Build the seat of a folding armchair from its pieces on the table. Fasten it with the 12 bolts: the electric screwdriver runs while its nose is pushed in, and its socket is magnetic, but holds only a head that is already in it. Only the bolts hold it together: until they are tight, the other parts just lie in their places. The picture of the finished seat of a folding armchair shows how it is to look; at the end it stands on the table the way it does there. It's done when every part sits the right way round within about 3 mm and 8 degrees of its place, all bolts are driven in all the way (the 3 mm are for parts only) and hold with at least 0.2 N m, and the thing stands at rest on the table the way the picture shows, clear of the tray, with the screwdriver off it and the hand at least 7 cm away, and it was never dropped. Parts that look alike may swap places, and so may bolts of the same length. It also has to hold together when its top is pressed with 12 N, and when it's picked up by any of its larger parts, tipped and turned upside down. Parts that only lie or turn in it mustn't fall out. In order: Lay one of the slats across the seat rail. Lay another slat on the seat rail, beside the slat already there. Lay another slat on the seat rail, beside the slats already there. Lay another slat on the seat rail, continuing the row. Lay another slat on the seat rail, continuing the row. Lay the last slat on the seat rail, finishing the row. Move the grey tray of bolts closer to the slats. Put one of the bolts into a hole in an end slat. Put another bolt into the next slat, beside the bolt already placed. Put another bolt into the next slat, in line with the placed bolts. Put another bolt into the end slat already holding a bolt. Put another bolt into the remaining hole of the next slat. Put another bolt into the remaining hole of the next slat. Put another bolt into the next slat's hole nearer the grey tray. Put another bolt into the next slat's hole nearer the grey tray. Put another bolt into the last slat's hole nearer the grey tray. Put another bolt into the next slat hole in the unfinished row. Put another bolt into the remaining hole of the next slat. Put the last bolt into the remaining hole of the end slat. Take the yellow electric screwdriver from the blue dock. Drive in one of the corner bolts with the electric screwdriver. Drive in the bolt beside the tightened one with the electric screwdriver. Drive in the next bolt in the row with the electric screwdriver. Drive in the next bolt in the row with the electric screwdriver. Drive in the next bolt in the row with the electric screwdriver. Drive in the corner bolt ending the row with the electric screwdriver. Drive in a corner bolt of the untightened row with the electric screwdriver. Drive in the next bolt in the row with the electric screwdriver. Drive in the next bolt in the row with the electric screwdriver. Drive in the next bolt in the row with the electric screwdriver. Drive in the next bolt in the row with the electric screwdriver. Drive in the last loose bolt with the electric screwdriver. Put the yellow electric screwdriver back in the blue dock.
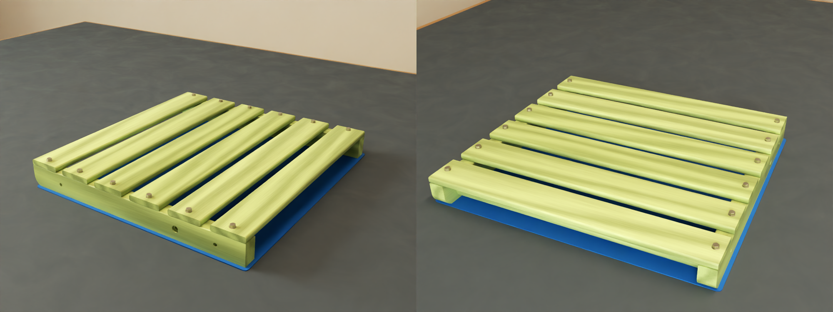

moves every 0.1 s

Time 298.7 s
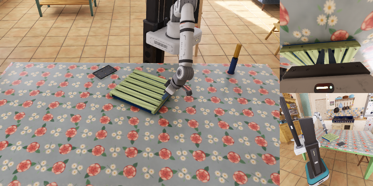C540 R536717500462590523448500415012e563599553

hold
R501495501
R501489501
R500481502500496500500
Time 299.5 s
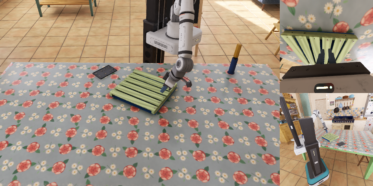C540 R531705505459589522464506407012e561589559

R461483533516476497500
R459489533518475497500
R460492531518475496500
R461494530519476495500
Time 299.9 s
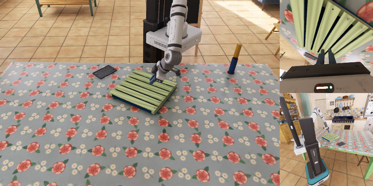C540 R515700518454585527497530404012e554582565

R463496530519476495500
R463498530519476494500
R464499530519477493500
R465500530520477493500
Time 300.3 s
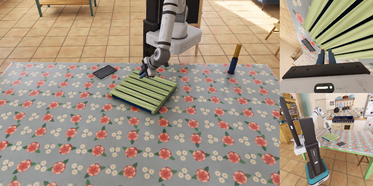C540 R500699530451580534531552420012e546581568

R465500529520477492500
R465500529520477491500
R464501529520478491500
R464502528520478490500
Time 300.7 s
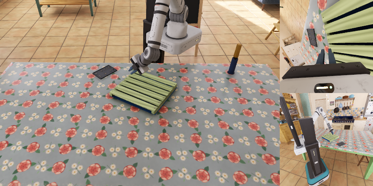C540 R485699542448576540559565452012e538581571

R465502528520479490500
R466502529520479489500
R466503530521479489500
R465504530521480488500
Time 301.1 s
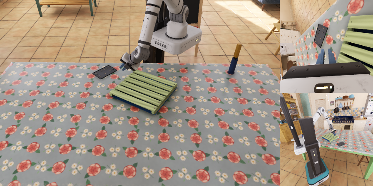C540 R471700553447571546577563491012e530583574

R464505531520480487500
R462507533520481487500
R461509534520481487500
R460511534520482486500
